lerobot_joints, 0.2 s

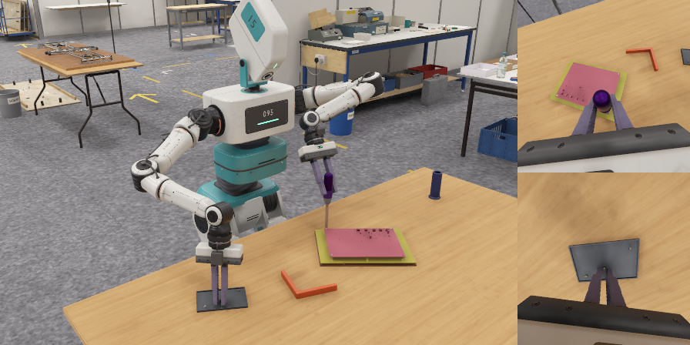R joints 54 65 -63 86 -115 77 -114, 498 -480 18, 14 -15 -98, 72 69 0, 11. L joints 109 27 -108 133 -119 74 -82, 423 43 184, 55 -15 -82, -26 -97 0, 32. Torso joints 333. Base. Camera 1537 -1152 925, -72 57 -38, 63 78 -2
{"right_j1.pos": 53.6, "right_j2.pos": 65.1, "right_j3.pos": -63.3, "right_j4.pos": 85.5, "right_j5.pos": -114.9, "right_j6.pos": 77.2, "right_j7.pos": -114.1, "right_grip.pos": 9, "left_j1.pos": 109.4, "left_j2.pos": 26.9, "left_j3.pos": -107.6, "left_j4.pos": 132.7, "left_j5.pos": -118.9, "left_j6.pos": 73.8, "left_j7.pos": -82.3, "left_grip.pos": 25, "t1.pos": 332.9, "forward.pos": 0.0, "left.pos": 0.0, "turn_left.pos": 0.0}

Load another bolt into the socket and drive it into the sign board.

{"right_j1.pos": 54.4, "right_j2.pos": 63.9, "right_j3.pos": -62.9, "right_j4.pos": 81.9, "right_j5.pos": -112.2, "right_j6.pos": 78.5, "right_j7.pos": -117.3, "right_grip.pos": 9, "left_j1.pos": 109.2, "left_j2.pos": 26.8, "left_j3.pos": -107.5, "left_j4.pos": 132.2, "left_j5.pos": -118.8, "left_j6.pos": 73.5, "left_j7.pos": -82.6, "left_grip.pos": 0, "t1.pos": 332.9, "forward.pos": 0.0, "left.pos": 0.0, "turn_left.pos": 0.0}
